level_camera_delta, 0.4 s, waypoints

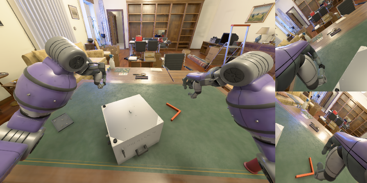R 238 257 359, 1 98 20, -13 -20 97, 15, tips 17 26 107, 17 68 108, 7 43 74, -10 40 66. L -169 235 392, 1 99 17, -1 17 -99, 3, tips 18 -33 106, 18 -59 108, 6 -45 64, -10 -42 57. Base. Head 3 35. Camera 569, 0 58 82, 100 0 0

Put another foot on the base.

R500500500500500500501t500499500i500499500m500500500r500500500 L577524533491444493497t501498499i500504498m500500500r500501501
